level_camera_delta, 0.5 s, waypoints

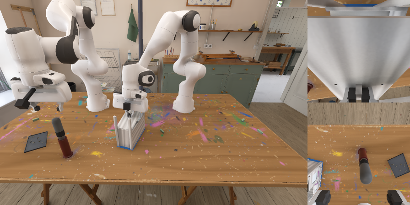R -420 288 503, 0 100 0, -100 0 1, 80. L -128 432 690, -5 99 -16, 96 0 -28, 7. Camera 591, 1 45 89, 100 -1 0

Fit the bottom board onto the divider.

L500513502487500504494
